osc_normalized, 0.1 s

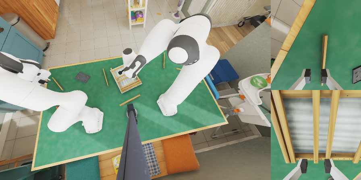R 384 -56 110, 0 1 -100, 96 27 0, 34. L 484 776 67, 11 -18 -98, 55 -81 21, 20. Camera -105 -11 887, 35 -7 -93, -21 -98 0

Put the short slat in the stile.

[0.000, 0.000, 0.000, 0.000, 0.000, 0.000, 0.14, 0.107, 0.004, -0.014, 0.070, 0.044, 0.000, 0.49]
